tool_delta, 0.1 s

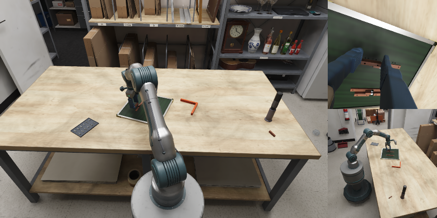R -190 879 1155, 7 97 21, 32 -22 92, 45. Base. Camera 926, 1 63 77, 100 -1 0

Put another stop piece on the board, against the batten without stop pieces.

R500499506500500500493
